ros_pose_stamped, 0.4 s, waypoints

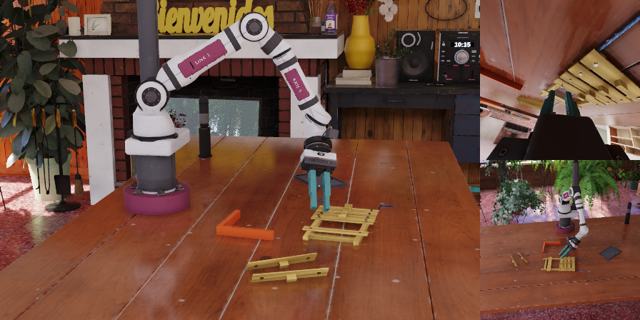R 426 -67 42, 10 -67 -73, 92 34 -18, 20. Camera 556 -1611 514, -20 95 -23, 98 20 -1
pose: {position: {x: 0.4262, y: -0.0674, z: 0.0425}, orientation: {x: 0.504, y: 0.782, z: -0.274, w: 0.243}}
gripper: {position: 0.0201}

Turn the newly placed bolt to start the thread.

pose: {position: {x: 0.4246, y: -0.0678, z: 0.0417}, orientation: {x: 0.376, y: 0.918, z: -0.096, w: 0.079}}
